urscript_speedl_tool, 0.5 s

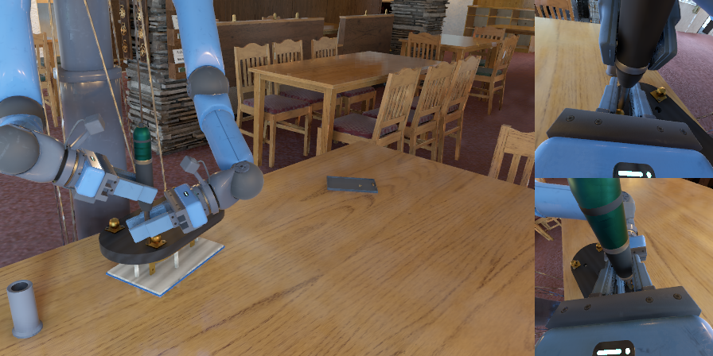R -207 357 792, 77 46 43, 47 4 -88, 30. L -227 435 787, -87 30 -39, -41 -1 91, 24. Base. Camera 573, 1 38 92, 100 -3 0

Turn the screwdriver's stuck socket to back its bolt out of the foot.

speedl(in_tool([0.000, 0.000, 0.000, 0.00, 0.00, 0.00]), a=5) # right
rq_move(255) # right
speedl(in_tool([0.000, 0.000, 0.000, 0.00, 0.00, 0.00]), a=5) # left
rq_move(190) # left
set_base([0.000, 0.000, 0.000])
